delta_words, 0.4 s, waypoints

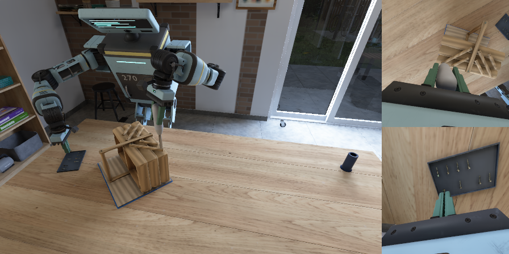R -638 675 827, 0 100 0, 15 0 -99, 2. L -128 388 655, -20 97 -15, -61 0 80, 33. Base. Camera 1468, 0 54 84, 100 0 0

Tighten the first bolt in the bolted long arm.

R right 0 tipaway 0 open 2 L down 8 tipaway 0 close 33 B500500500
